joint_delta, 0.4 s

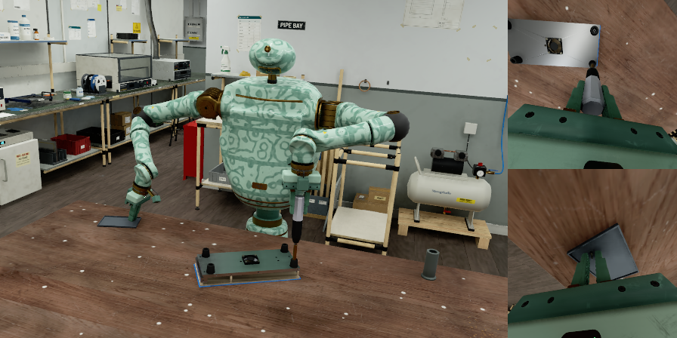R joints -7 78 -31 117 65 -85 160, 266 -477 780, -1 -30 -95, 100 -3 0, 12. L joints 105 48 -106 113 120 -95 115, 436 209 991, 0 0 -100, -36 93 0, 29. Torso joints 347. Base. Camera 1757 454 1515, -92 -27 -29, -30 95 5

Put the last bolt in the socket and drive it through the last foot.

R472570517493561623446500 L495501500499495505497490 B500500500
